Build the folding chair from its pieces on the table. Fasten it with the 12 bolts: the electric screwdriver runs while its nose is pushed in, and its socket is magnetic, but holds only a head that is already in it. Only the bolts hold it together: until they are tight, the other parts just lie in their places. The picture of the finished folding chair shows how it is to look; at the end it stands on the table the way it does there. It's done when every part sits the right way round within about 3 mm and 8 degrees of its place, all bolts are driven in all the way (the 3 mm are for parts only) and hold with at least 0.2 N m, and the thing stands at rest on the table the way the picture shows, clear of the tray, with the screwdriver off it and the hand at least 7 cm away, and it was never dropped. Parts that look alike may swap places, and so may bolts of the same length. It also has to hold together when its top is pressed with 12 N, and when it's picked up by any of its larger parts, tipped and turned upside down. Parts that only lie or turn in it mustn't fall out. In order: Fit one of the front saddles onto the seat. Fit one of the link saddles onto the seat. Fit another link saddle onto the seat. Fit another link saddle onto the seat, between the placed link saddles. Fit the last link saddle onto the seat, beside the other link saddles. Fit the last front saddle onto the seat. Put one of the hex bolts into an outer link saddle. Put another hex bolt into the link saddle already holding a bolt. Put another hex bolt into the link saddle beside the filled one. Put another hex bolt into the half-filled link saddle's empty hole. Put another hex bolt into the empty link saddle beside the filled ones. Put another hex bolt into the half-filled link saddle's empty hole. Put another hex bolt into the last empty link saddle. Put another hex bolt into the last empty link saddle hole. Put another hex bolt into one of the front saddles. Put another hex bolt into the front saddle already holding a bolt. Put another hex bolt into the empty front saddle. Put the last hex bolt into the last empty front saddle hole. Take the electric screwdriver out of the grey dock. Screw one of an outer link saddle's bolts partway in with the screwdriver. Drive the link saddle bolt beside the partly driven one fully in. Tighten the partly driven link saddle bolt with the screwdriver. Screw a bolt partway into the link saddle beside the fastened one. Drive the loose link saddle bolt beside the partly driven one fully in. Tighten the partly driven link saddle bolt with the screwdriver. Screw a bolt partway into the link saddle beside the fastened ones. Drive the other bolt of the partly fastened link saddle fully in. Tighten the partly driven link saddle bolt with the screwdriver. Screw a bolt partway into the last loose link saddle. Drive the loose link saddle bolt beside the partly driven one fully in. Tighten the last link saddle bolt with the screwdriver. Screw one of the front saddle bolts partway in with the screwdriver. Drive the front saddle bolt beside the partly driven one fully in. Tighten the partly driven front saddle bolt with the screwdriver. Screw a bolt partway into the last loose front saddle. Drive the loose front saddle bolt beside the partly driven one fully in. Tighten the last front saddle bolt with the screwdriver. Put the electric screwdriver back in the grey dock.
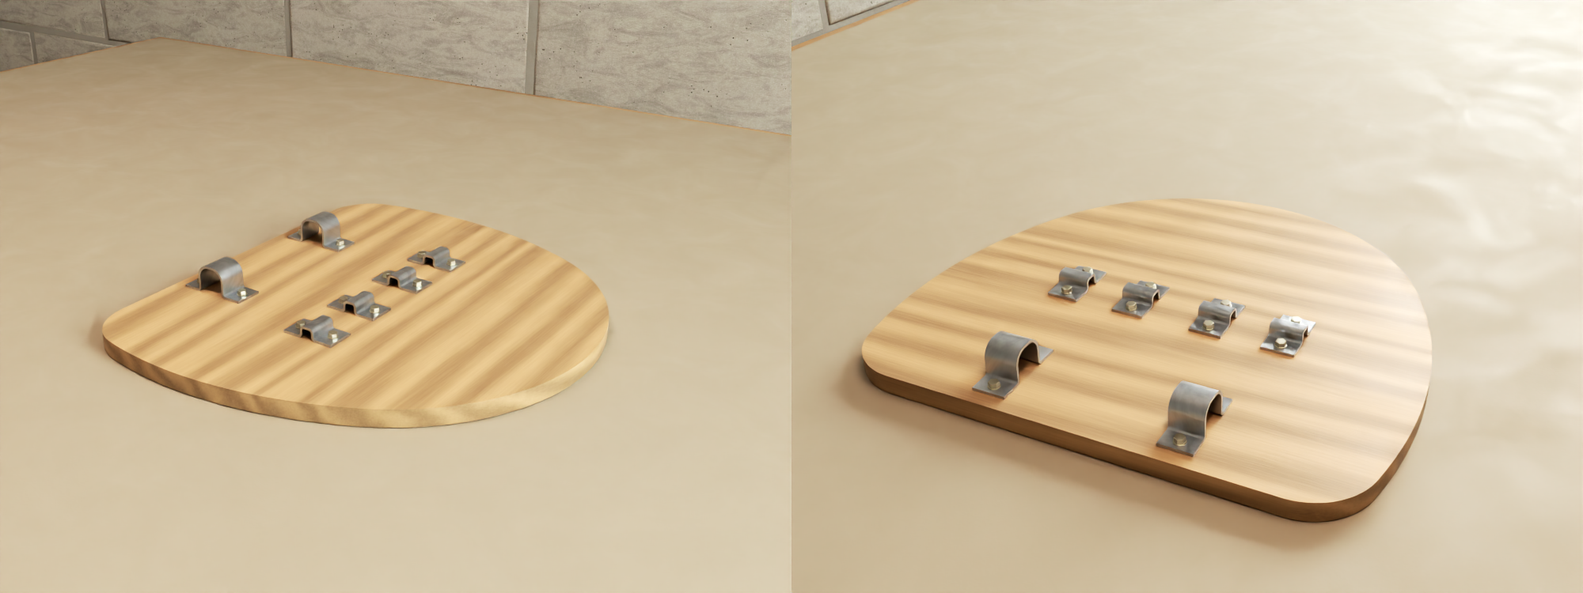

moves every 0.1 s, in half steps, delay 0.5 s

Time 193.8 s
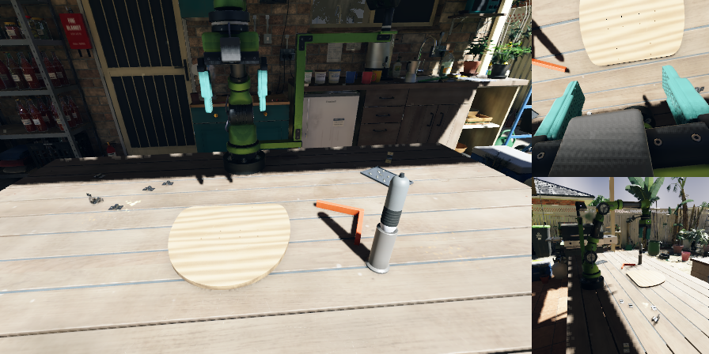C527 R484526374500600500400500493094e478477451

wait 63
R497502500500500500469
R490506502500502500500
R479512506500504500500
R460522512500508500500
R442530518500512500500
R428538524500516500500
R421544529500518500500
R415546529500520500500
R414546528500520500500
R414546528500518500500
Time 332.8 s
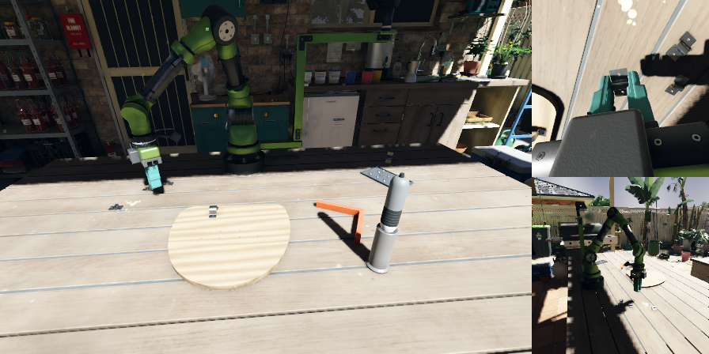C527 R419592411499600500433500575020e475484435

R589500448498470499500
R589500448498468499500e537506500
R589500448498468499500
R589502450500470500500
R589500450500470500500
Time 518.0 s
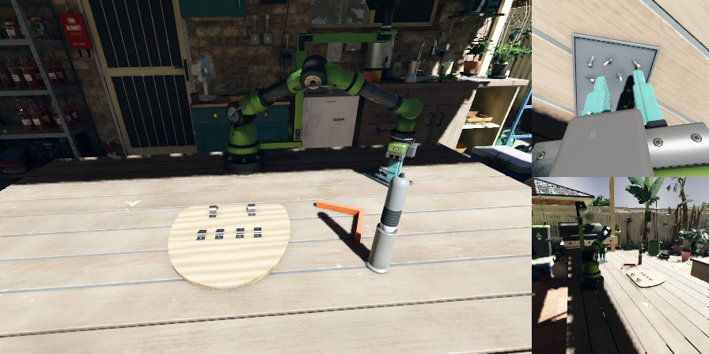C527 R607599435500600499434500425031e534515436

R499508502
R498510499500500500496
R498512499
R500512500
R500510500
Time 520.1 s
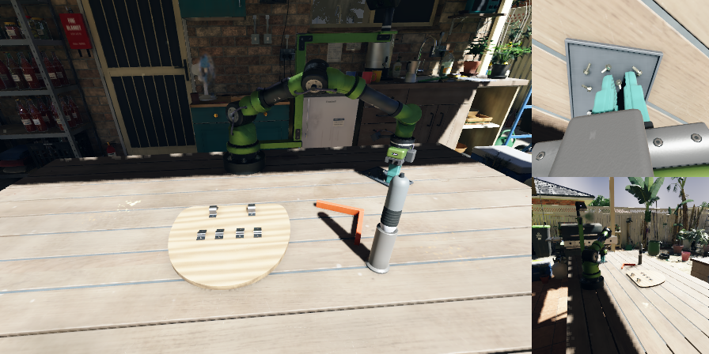C527 R607604435500600500433500426010e535518436

R500500500500500500497
hold
hold
hold
hold
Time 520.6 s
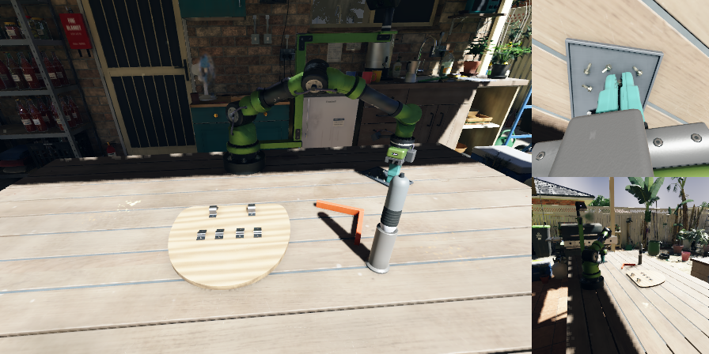C527 R607604435500600500433500426006e535518436

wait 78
R500494500
R500484500
R500470500
R496460499500498500500
R482458490500492500500
R465462477500486500500
R444474464500478500500
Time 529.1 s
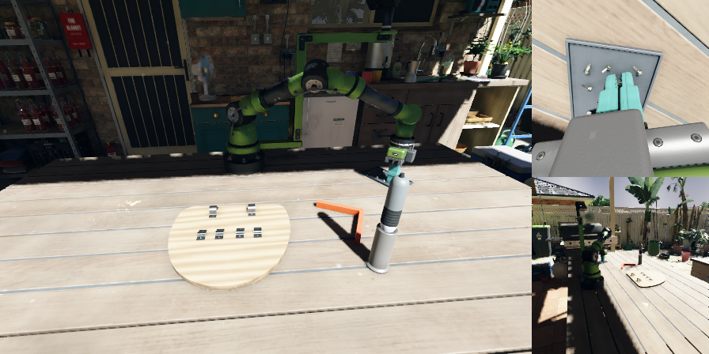C527 R607603435500600500433500426006e534517436

R428486455500470500500
R419492450500464500500
R414496446502462501500
R413496445502464501500e427474468
R413498442500464500500
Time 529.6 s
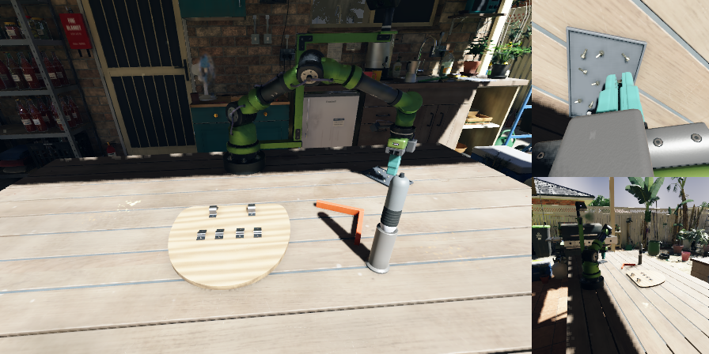C527 R600593431500600500441500419006e527508433

R414500443500462500500
R414502443500462500500
R411502443499462502500
R410502442500464503500
R411502443502464501500e432494486
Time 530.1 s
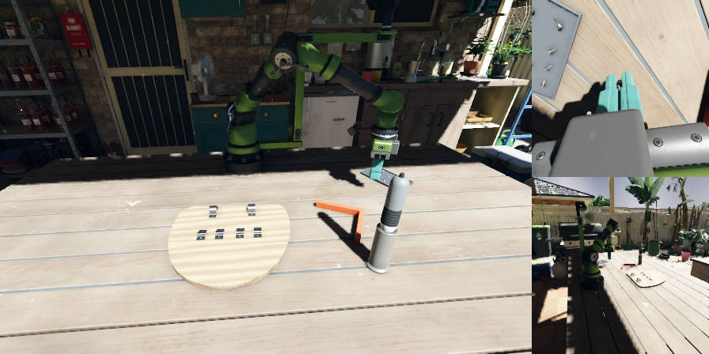C527 R579591418501600500468500405006e507500425

R413502445500462500500
R413502445500462500500
R414500446499462502500
R414500446499462502500
R414500446500462500500e440506495
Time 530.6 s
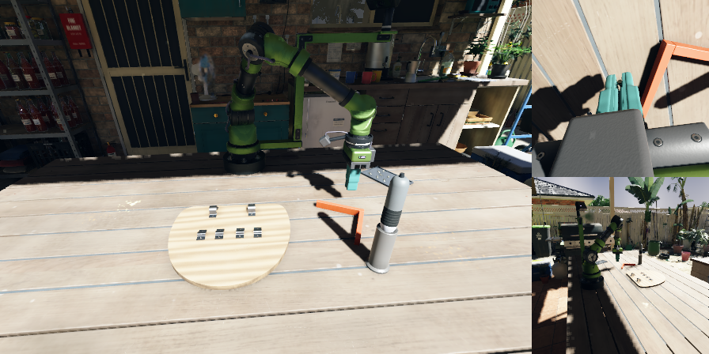C527 R556592402500600500502500400006e489496422

R413500445502462501500
R413500445500462500500
R413502447500464500500
R416504450499466502500
R431512458499472502500
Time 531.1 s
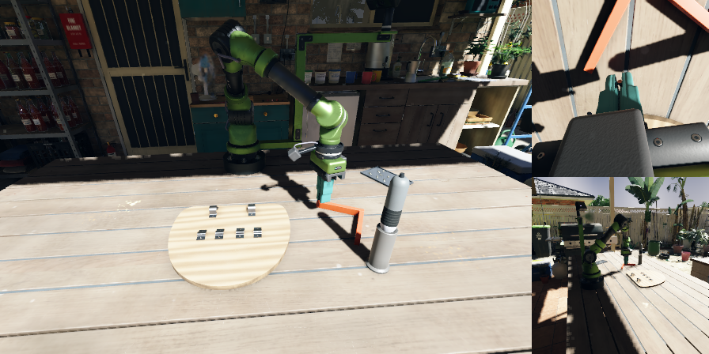C527 R532592388500600500537499407006e472495421

R451522468500478500500
R473528479500488500500
R489530491499494502500
R497524497e496516489
R500516500
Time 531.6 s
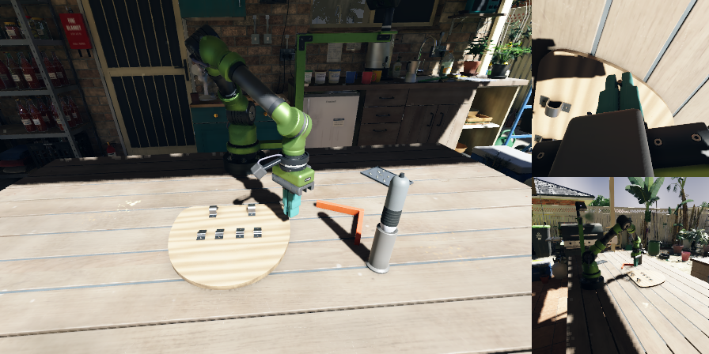C527 R510592374500600500565500424006e459498421

hold
hold
hold
hold
hold
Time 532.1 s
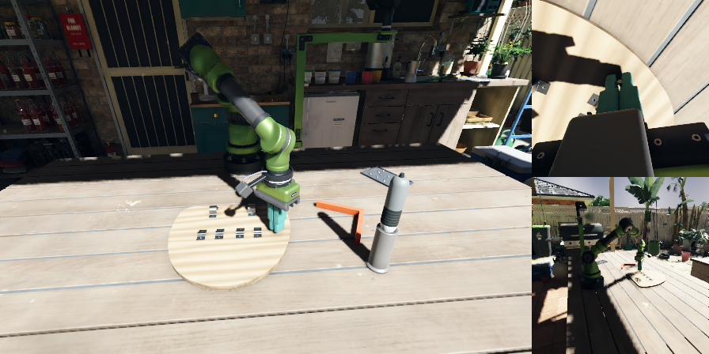C527 R504599370500600500571500430006e457503417

hold
R500502500
R500504500
R499506502
R499508502
R500510500
R500510500
R500500500
hold
